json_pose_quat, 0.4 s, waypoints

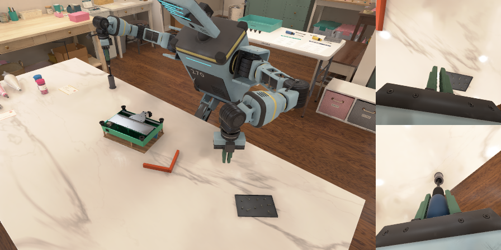R 350 -596 217, 0 0 -100, -49 -87 0, 34. L 540 441 137, 0 0 -100, -64 77 0, 7. Base. Camera 1162 777 827, -60 -52 -60, -65 76 1
{"right": {"position": [0.350, -0.596, 0.217], "rotation": [0.001, 0.967, -0.255, 0.003], "gripper": 0.034}, "left": {"position": [0.540, 0.441, 0.137], "rotation": [0.001, -0.338, 0.941, 0.001], "gripper": 0.007}, "base": [0.000, 0.000, 0.000]}

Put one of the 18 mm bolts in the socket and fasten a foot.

{"right": {"position": [0.353, -0.578, 0.245], "rotation": [0.001, 0.968, -0.250, 0.003], "gripper": 0.000}, "left": {"gripper": 0.009}}
